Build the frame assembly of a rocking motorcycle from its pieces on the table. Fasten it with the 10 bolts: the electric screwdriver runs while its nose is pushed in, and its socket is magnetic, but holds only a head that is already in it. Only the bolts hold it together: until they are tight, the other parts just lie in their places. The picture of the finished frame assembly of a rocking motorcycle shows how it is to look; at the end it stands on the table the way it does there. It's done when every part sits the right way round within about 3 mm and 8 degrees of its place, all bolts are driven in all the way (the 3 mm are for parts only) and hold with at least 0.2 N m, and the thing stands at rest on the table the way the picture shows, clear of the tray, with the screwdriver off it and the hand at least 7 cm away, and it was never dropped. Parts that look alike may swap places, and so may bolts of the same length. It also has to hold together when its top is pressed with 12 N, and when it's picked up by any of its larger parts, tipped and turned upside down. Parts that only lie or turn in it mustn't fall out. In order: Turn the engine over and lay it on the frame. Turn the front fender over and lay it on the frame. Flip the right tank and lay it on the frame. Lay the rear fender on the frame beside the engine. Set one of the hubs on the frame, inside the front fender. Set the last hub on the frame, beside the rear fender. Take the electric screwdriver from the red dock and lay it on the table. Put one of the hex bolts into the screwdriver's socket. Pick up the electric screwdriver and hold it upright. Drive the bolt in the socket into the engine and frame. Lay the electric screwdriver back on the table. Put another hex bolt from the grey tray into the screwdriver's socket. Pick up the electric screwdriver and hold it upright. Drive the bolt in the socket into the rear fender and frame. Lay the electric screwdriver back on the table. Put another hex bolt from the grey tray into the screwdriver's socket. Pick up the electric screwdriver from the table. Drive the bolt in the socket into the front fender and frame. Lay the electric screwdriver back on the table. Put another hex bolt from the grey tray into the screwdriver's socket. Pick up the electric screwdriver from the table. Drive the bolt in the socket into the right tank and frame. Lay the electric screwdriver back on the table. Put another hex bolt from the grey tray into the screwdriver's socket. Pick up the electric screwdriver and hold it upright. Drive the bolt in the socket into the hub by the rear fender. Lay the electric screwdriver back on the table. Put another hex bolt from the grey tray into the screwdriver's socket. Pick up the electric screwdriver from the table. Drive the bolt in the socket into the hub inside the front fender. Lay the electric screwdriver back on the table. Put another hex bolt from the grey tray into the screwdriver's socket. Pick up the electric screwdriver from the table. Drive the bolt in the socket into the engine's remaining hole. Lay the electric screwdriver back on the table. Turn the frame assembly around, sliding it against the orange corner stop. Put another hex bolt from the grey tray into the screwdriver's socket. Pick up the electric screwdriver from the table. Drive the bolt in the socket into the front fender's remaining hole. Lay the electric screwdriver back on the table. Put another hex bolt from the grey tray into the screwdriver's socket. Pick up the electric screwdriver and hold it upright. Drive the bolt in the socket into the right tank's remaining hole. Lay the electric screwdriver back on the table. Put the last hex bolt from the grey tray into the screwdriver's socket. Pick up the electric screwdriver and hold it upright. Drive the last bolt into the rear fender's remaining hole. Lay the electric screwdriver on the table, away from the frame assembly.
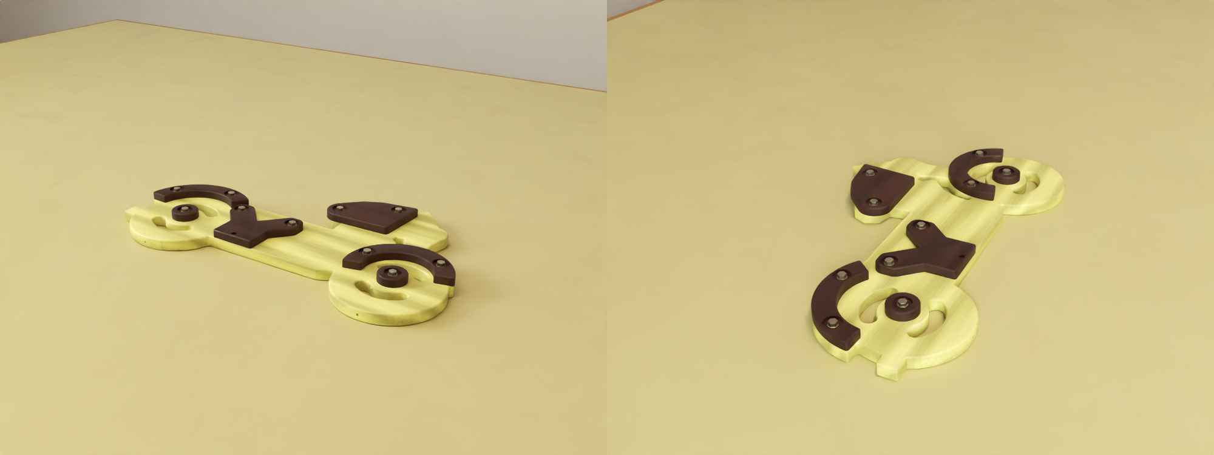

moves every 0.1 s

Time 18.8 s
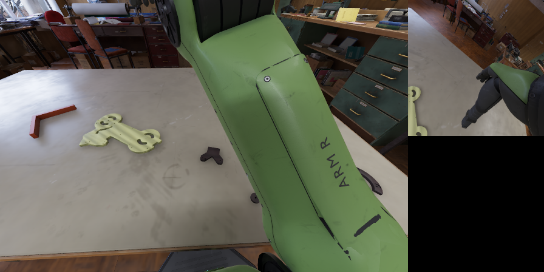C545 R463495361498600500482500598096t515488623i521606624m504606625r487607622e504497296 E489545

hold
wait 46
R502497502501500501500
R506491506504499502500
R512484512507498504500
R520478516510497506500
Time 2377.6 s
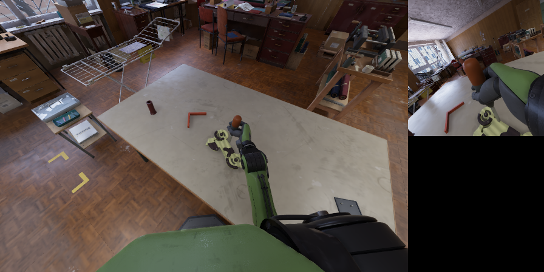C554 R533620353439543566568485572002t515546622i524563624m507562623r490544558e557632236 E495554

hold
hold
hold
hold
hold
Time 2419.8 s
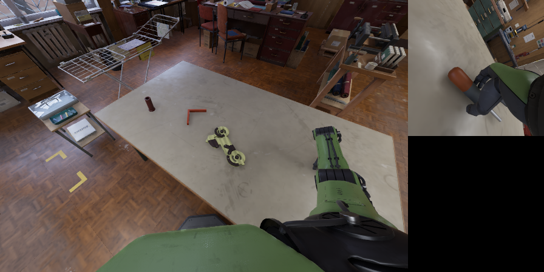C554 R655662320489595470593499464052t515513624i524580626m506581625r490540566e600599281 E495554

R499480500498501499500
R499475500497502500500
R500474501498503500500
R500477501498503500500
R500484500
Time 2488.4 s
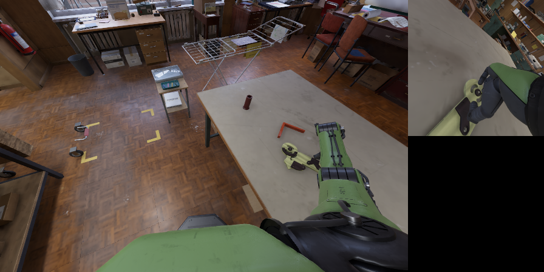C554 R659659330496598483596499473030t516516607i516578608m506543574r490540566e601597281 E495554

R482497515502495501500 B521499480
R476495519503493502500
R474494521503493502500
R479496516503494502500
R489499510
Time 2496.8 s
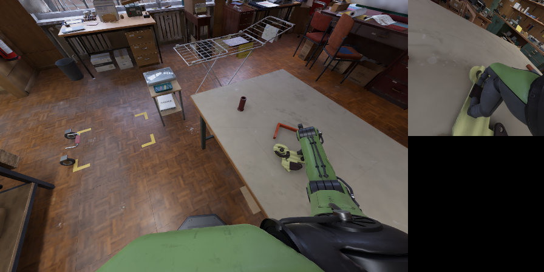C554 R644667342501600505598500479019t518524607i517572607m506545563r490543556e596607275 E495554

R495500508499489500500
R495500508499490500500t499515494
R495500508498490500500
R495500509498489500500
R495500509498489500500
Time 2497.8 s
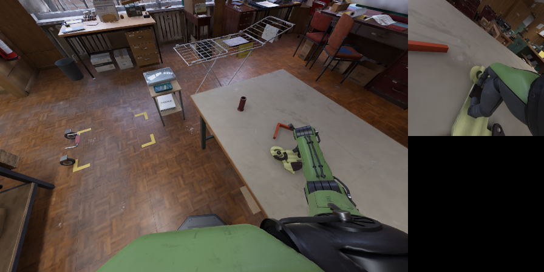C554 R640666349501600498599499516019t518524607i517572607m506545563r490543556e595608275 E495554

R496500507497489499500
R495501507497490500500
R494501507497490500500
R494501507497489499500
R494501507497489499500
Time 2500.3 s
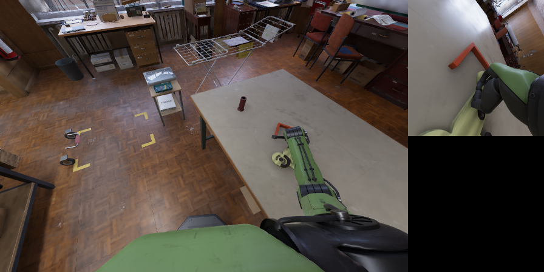C554 R628666360530594484548499587000t517541601i520555602m506545563r490543556e591612273 E495554

R501500499501502501500t502504500i500497501
Rt501506499i500495500
Rt501507498i501494499
Rt501508497i501492498
Rt501510496i501491497
Rt502510495i502490496
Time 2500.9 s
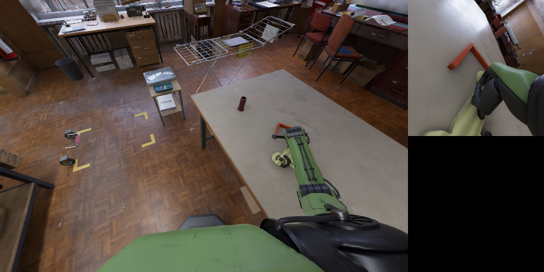C554 R628666360528595485552499586000t518543603i520554605m506545563r490543556e591612274 E495554

Rt502511494
R501502499i500490495
Rt502505499i501496498m500500502r500499502
Rt500490501i499509501m500500504r500498506
Rt498479502i497516502m500497509r500497507
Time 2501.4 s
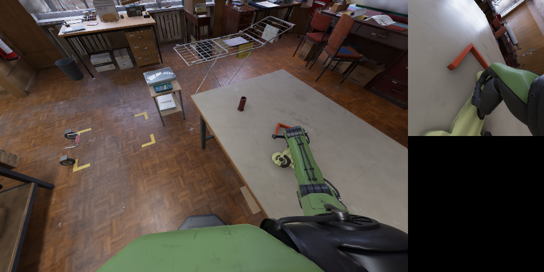C554 R628666360528595485552499586000t518543604i520555605m506545565r490542558e591612274 E495554

Rt498478503i497519503m500498508r500498507
Rt499480503i498513501m500500507r500500505
Rt500486502
R500500500500500500500t500496500
Rt500497500i499504500
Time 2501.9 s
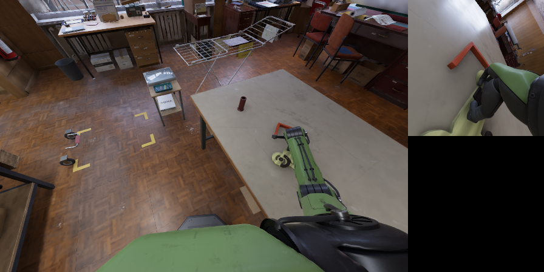C554 R628666359528595484552499586027t516517607i517574607m506544574r490540566e591612273 E495554

Ri499503500
Rt500499500
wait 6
Rt499500500
hold
Ri500501500
R501501500t500499500
R501502500
R501503499
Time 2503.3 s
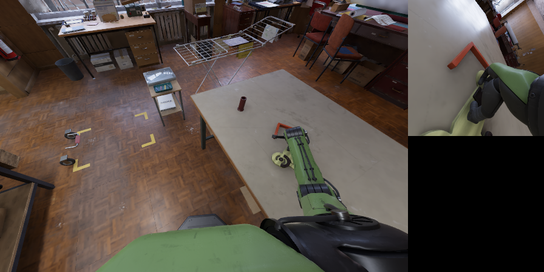C554 R628667359528595484552499586029t515516607i516578607m506544574r490541566e591612274 E495554

R501504499
Rt501499500
hold
hold
Rt502499500
hold
hold
Rt503499500
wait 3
Rt504499500
R501503498
R501500497
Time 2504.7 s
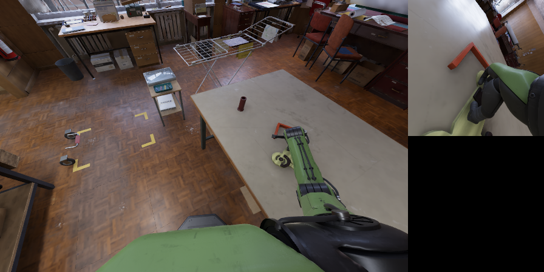C554 R628667360528595484551499586029t515516607i516578607m506544574r490541566e591612275 E495554

R501498497
R501497497
R501495498500500499500
R501494499t499500500
R500495500t498500500
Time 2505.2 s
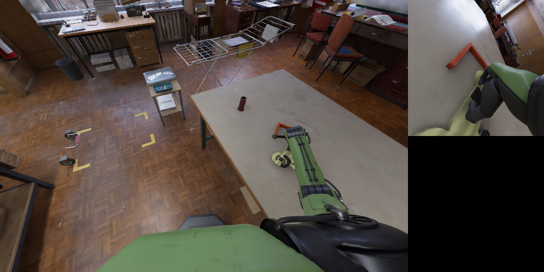C554 R628665359529594484552499586030t519516607i516578607m506544574r490541566e592612273 E495554

Rt498500500
Rt498500500
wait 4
R500495500500501500500
R501488501500501499500
R501479501500500498500
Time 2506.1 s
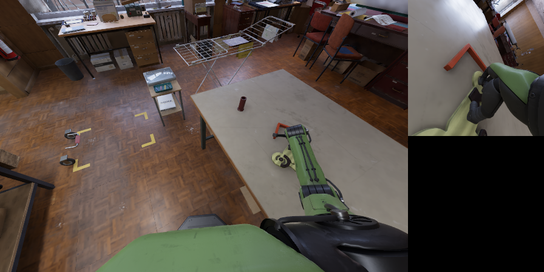C554 R628662359529594484552498585030t516516607i516578607m506544574r490541566e592611273 E495554

R500474501500500497500
R499478500
R499488500500500499500
hold
hold
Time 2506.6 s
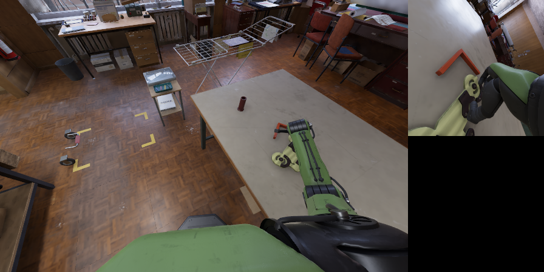C554 R628654359532593484552497585030t516516607i516578607m506544574r490541566e594610272 E495554

hold
hold
hold
hold
hold
hold
R500500499
hold
hold
hold
hold
hold
R500500500
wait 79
B500500498
R504500496500501499500 B500500487
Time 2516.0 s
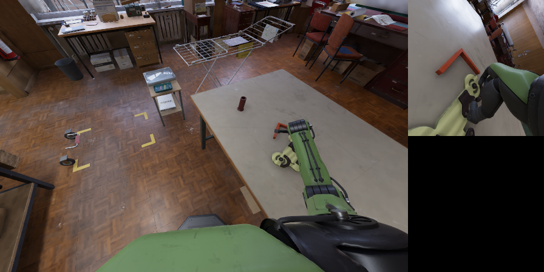C554 R628654359532593484552497585030t516516607i516578607m506544574r490541566e594610272 E495554

R514501488500504498500 B500500468
R525503477500507497500 B500500450
R530504471500509497500 B500500440
R525503475500507497500 B500500439
R513501487500504498500 B500500445
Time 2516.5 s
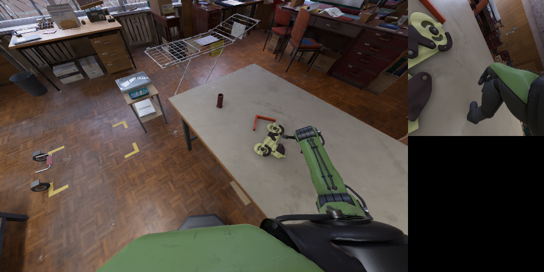C554 R640655348535592480561494579030t516516607i516578607m506544574r490541566e599608268 E495554

R498499501500500500500 B499500460
R484497515500496502500 B499500479
R474495526500492503500
R472495527500492503500
R478498520500494503500
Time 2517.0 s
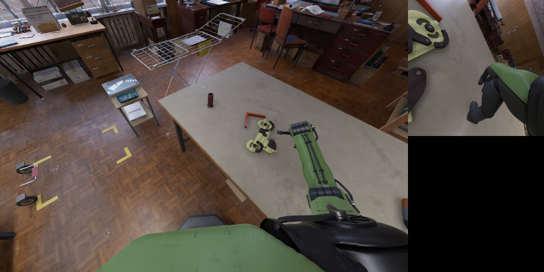C554 R631654357533593483554496584030t516516607i516578607m506544574r490541566e596610270 E495554

R488499510500496501500
R495499504500498501500
hold
hold
R499500500500500500500
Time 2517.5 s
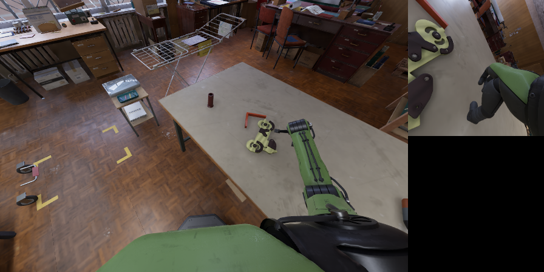C554 R628654359532593484552497585030t516516607i516578607m506544574r490541566e594610272 E495554

R500500500
R500500500
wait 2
R499499500
R494501504501500502500
R488503510503501504500
R480506517504501506500
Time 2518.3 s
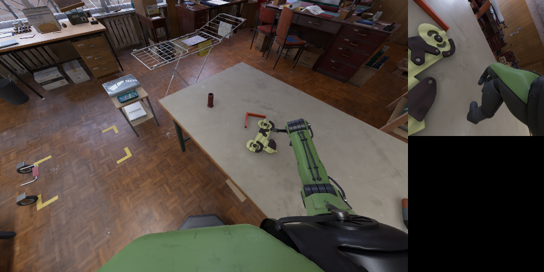C554 R626655361530594485553497585030t516516607i516578607m506544574r490541566e593611274 E495554

R475506522505501508500
R469507524506502509500
R467506525506502510500
R465505525506501510500
R464503525506501509500
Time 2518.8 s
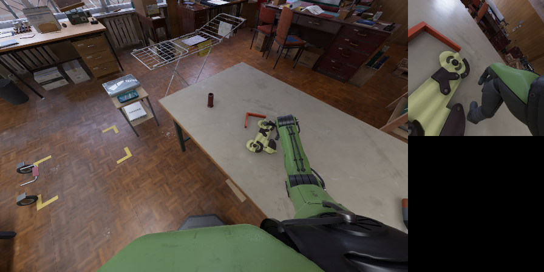C554 R612658372515599493556497583030t516516607i516578607m506544574r490541566e583612282 E495554

R466501523505501508500
R469501521504501508500
R477503516503500506500
R485506510503500504500
R492505505
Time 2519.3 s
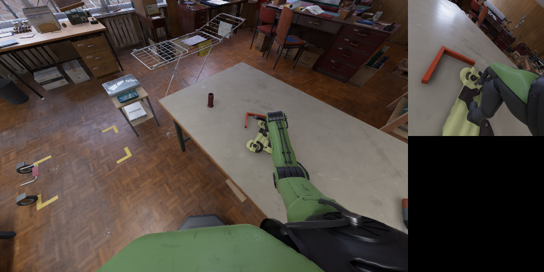C554 R596659382502600500557499582030t516516607i516578607m506544574r490541566e575612288 E495554

hold
R499501500
hold
hold
hold
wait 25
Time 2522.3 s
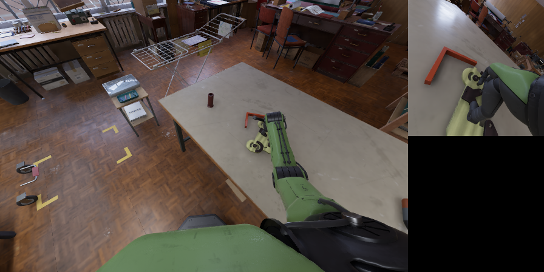C554 R595660383501600501557498582030t516516607i516578607m506544574r490541566e574612289 E495554

R498503501500499500500
R495509504500499501500
R494514505500499502500
R496515504
R498512502500499501500
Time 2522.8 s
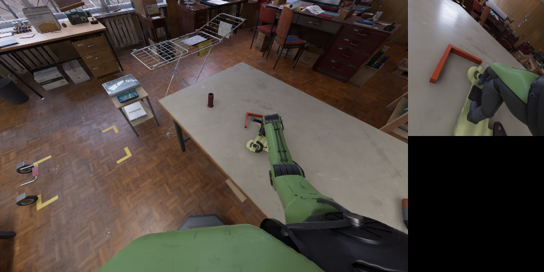C554 R593666385499600501555500583030t516516607i516578607m506544574r490541566e572612290 E495554

R499507500
R500502500
hold
Rt501503500
Rt501504499i501496499m500500499r500500499
Rt501510498i501490497m500500497r500500497
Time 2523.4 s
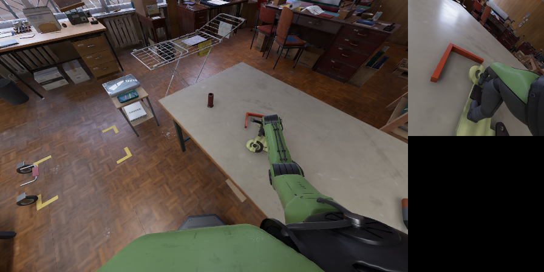C554 R593667385499600501555500583026t516519606i517575607m506544574r490541565e572612291 E495554

Rt501515496i502485495
Rt501515496i502486496m500500497r500500497
Rt501514496m500500497r500500497
Ri502487496m500500497
Rt501515495i502486495m500500497r500500497
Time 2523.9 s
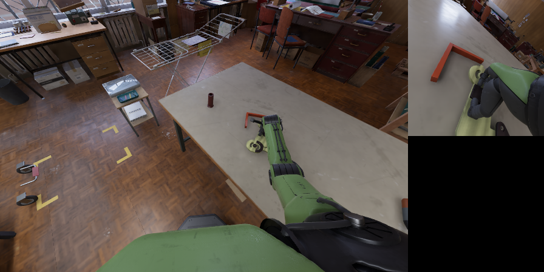C554 R593667385499600501555500583020t517523607i517571606m506544569r490541561e572612291 E495554

Rm500500497
Rm500500497r500501497
Rm500500497
Rm500500497r500501498
Rm500501498r500501498
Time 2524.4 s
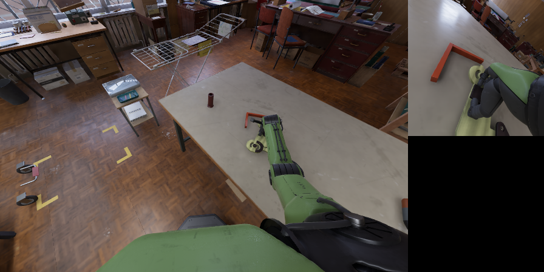C554 R593667385499600501555500583020t517523607i517571607m506544564r490542557e572612291 E495554

R500500500500499500500
R499500500499498499500m500501499r500501499
R498500501498496498500
R497500501498495497500
R496500502499494497500
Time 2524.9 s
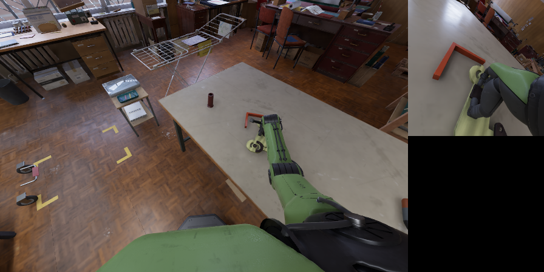C554 R592667385502600499550500586020t517523607i517571607m506545563r490543555e572612291 E495554

R496500502499493496500
R496499502498492496500
R496499502498491495500
R497499503498491495500
R497499502498491495500
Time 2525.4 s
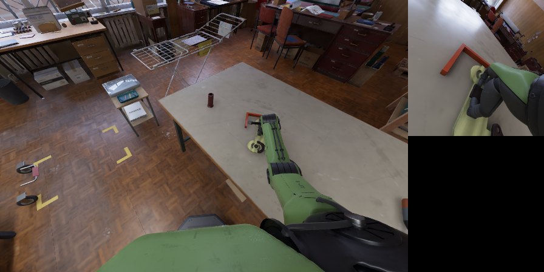C554 R591667386510599496537500593020t518523607i517571607m506545563r490543555e570612292 E495554

R497500502498491495500
R496500502499491495500
R496500502499491495500
R497500501499491495500t498515494
R497500501499491495500
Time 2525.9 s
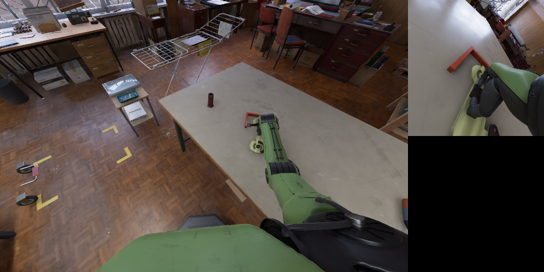C554 R590667386519598496522499598020t519523607i517571607m506545563r490543555e569612292 E495554

R497500501499491495500
R496500501499491495500i503485494
R496500500499491495500
R497500500500492495500
R498500500500493496500
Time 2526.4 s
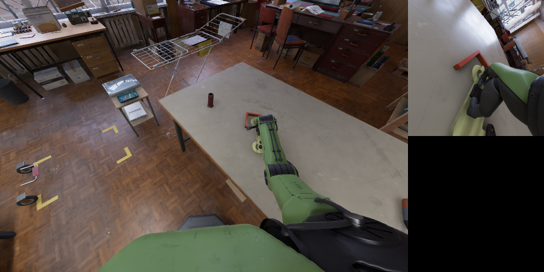C554 R589666387528596498509499600020t519523607i517571607m506545563r490543555e568613291 E495554

R498500501500494496500
R498500501500494496500
R498500500500495497500
Rt497514494
hold
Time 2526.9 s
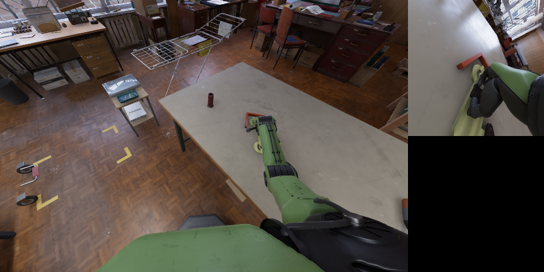C554 R588666387533595501501499600020t518523607i517571607m506545563r490543555e568614290 E495554

hold
hold
hold
hold
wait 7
Ri502485493
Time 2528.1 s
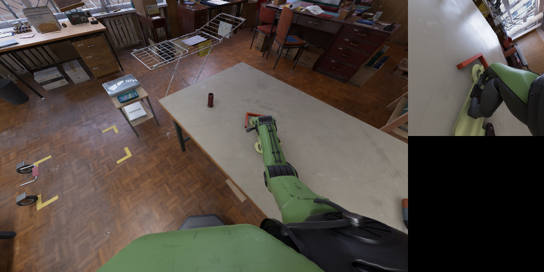C554 R588666387533595501501499600020t517523607i517571607m506545563r490543555e568614290 E495554

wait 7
R500500500
hold
hold
Rt500515495
hold
hold
hold
hold
hold
R500500501
R499500503
